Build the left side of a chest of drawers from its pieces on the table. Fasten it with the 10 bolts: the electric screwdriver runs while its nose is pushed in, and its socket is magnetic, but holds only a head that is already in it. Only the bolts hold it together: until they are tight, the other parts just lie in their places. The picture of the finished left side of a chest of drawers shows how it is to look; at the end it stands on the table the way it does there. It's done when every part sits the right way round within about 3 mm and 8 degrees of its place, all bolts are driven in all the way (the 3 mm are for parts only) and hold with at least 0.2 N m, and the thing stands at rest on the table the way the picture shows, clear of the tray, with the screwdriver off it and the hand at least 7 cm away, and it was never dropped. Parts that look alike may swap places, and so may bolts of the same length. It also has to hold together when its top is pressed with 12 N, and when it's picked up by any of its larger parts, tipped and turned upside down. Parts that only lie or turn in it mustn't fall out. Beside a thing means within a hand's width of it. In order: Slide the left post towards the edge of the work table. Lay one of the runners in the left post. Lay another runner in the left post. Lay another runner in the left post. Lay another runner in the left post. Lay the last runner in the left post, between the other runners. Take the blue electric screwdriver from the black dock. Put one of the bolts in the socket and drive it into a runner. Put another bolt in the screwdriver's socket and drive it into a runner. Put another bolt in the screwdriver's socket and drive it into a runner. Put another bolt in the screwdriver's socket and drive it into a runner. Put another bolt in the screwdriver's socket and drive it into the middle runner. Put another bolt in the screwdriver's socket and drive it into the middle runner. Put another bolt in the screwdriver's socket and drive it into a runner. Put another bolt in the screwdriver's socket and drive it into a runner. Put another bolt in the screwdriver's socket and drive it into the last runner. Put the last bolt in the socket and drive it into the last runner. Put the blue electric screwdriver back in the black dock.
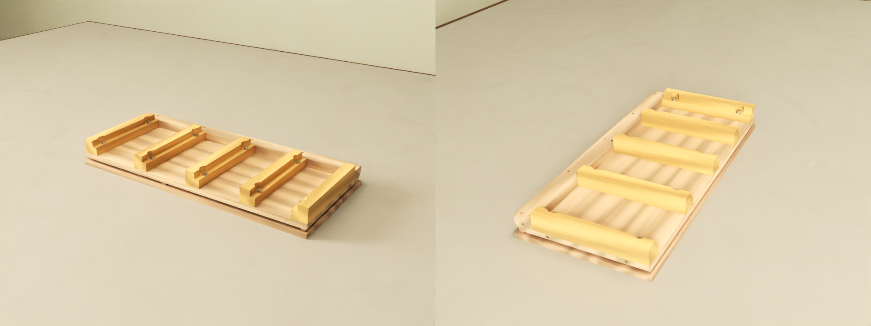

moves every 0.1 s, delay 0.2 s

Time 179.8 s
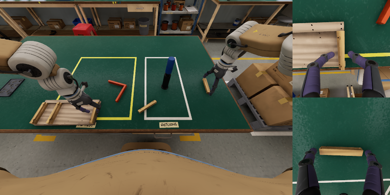C558 R603623350500600500492500400126t500425646i500574647e599534297 L432618301502600499600498502035t500526646i500474647e388520284 E500557

R500500498
hold
Rt500503500i500497499
Rt500513500i500488499
hold
Rt500504501i500499501
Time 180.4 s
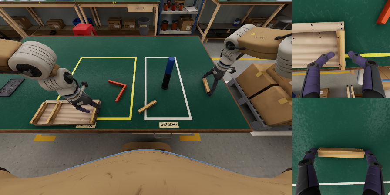C558 R603624350500600500492500400122t500430646i500568647e598535297 L432618301502600499600498502035t500526646i500474647e388520284 E500557

Rt500504502i500490504
Rt500511503i500477505
Rt500516503i500470504
Ri500473503
Rt500518502i500472502
hold
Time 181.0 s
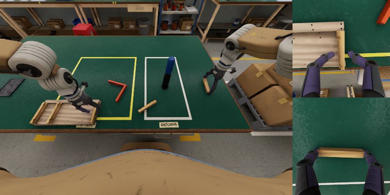C558 R603624350500600500492500400113t500435647i500565648e598535297 L432618301502600499600498502035t500526646i500474647e388520284 E500557

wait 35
Ri500473503
hold
hold
hold
hold
hold
R500496498 L500496499
R499492498 L500492499
R496486496501500501500 L501487500500499499500
R493481493501500502500 L503483500500496498500
R486479488500500503500 L505480502499491498500
R478478484499499505500 L506479503499486497500t500501501
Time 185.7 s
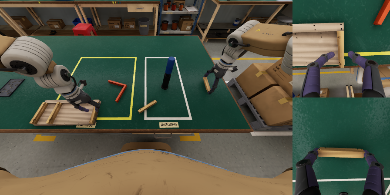C558 R601619349499600501492501400113t500435647i500565648e602530296 L433613301504600499600496505035t500526646i500474647e387518282 E500557

R470481479499499507500 L508481505498481496500
R463484475500499509500 L511485505497476495500i500499500
R459486473500499510500 L513488506497473495500t500501500
R456488472499499510500 L514489507496471494500
R456490472499499511500 L514490507496471494500i500499500
